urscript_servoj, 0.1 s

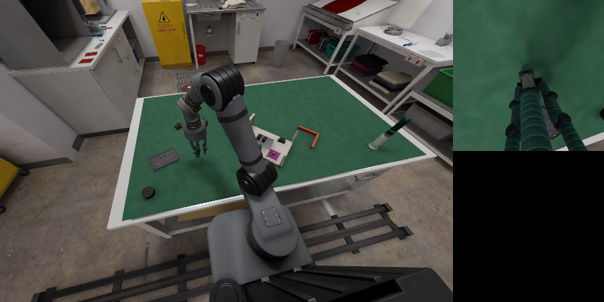R joints -2 -29 26 111 -13 50 95, 512 186 73, 0 1 -100, -98 -22 0, 35. Torso joints 657. Base. Camera 12 153 722, 58 -13 -80, -22 -98 0
servoj([-0.0412, -0.5026, 0.4619, 1.9293, -0.2248, 0.8640, 1.6641])
rq_move(186)
set_torso([0.657])
set_base([0.000, 0.000, 0.0000])

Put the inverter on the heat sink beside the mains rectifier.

servoj([-0.0006, -0.4780, 0.3669, 1.9307, -0.2667, 0.9876, 1.6015])
rq_move(197)
